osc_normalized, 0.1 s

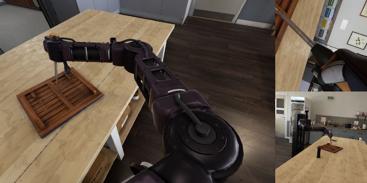R 716 -263 965, 53 -73 -44, 82 57 4, 0, tips 30 50 88, 17 31 70, 5 25 66, -7 21 63, -18 23 64. Base. Head -51 50. Camera 101 -62 1300, 41 -50 -77, -77 -63 0

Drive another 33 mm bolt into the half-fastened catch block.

[0.047, -0.016, 0.030, -0.108, 0.017, -0.013, 1.00, 0.000, 0.000, 0.000, 0.000, 0.000, 0.000, 0.000, 0.000, 0.000, 0.000, 0.000, 0.000, 0.000, 0.000, 0.000, 0.000, 0.000, 0.000, 0.000, 0.000]
